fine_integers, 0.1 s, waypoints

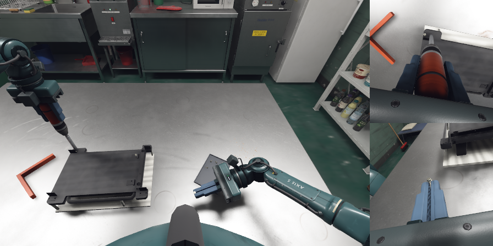R 362 -41 834, -25 93 -26, 97 26 0, 2. L 531 418 1008, 0 0 -100, 3 -100 0, 34. Base. Head 0 44. Camera 111 0 1386, 72 0 -69, 0 -100 0
36232,-4128,83450,-11789,-15356,-9028,201,53096,41761,100767,-31399,-468,-6,3414,0,0,0,11,7668

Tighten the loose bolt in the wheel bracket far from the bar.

36245,-4163,83434,-11657,-15501,-9039,428,53101,41769,100677,-31402,-470,11,2420,-1,-65,0,35,7606
